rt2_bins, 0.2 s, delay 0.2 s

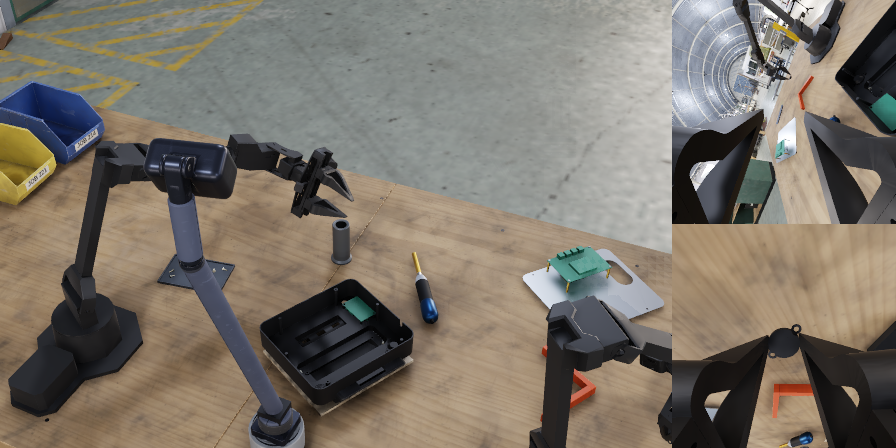R 260 -637 70, 6 20 -98, -92 40 2, 27. L 400 44 249, -22 -96 -19, -31 25 -92, 37. Camera -810 -521 1282, 70 34 -63, 42 -91 -2

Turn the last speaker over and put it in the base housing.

0 136 162 137 152 122 134 161 127 126 128 128 128 128 112
